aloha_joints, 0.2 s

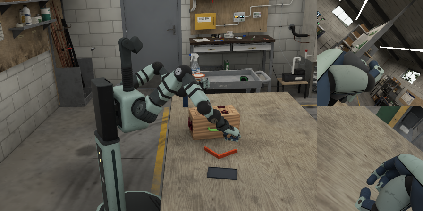R joints 145 19 -70 107 -58 -4 -2, 402 -522 142, 14 26 -96, 87 -50 0, 2, tips 15 29 90, 15 51 92, 5 37 62, -8 34 56. L joints 118 3 51 101 -52 41 10, 466 -205 364, -11 -95 30, -98 5 -21, 0, tips 33 -54 86, 17 -30 64, 5 -28 60, -8 -26 55. Torso joints 598. Base. Camera -539 -1699 892, 39 85 -34, 90 -43 -5
[2.059, 0.058, 0.893, 1.759, -0.900, 0.720, 0.177, 0.00, 0.033, -0.054, 0.086, 0.017, -0.030, 0.064, 0.005, -0.028, 0.060, -0.008, -0.026, 0.055, 2.538, 0.330, -1.222, 1.863, -1.004, -0.069, -0.029, 0.03, 0.015, 0.029, 0.090, 0.015, 0.051, 0.092, 0.005, 0.037, 0.062, -0.008, 0.034, 0.056, 0.598, 0.000, 0.000, 0.000]

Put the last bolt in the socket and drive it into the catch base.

[2.035, 0.045, 0.885, 1.742, -0.934, 0.718, 0.156, 0.00, 0.028, -0.063, 0.080, 0.017, -0.037, 0.043, 0.005, -0.038, 0.045, -0.007, -0.037, 0.041, 2.537, 0.330, -1.222, 1.861, -1.003, -0.070, -0.027, 0.03, 0.015, 0.029, 0.090, 0.015, 0.051, 0.092, 0.005, 0.037, 0.062, -0.008, 0.034, 0.056, 0.597, 0.000, 0.000, 0.000]
